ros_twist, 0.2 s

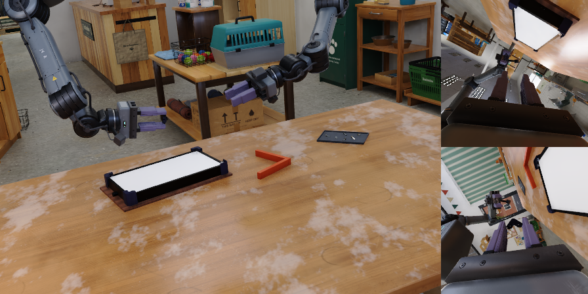R 145 -235 172, -21 97 -15, -15 -18 -97, 34. L 135 -24 202, 20 -94 -26, 90 28 -33, 30. Base. Camera 1551 -229 583, -93 10 -35, 14 98 -10

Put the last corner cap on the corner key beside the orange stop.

right_twist: {linear: {x: -0.001, y: 0.195, z: 0.055}, angular: {x: 0.49, y: 0.46, z: 0.08}}
right_gripper: {position: 0.031}
left_twist: {linear: {x: 0.009, y: -0.155, z: 0.021}, angular: {x: -0.34, y: -0.06, z: 0.19}}
left_gripper: {position: 0.030}
cmd_vel: {linear: {x: 0.000, y: 0.000}, angular: {z: 0.00}}
